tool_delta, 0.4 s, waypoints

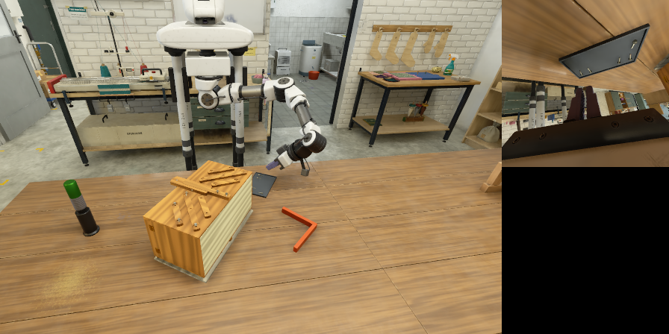R 89 547 868, -62 69 37, -51 0 -86, 6. Base. Camera 1380, 1 54 84, 100 -2 0

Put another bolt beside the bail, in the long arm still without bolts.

R404579435500550504494 B500500500
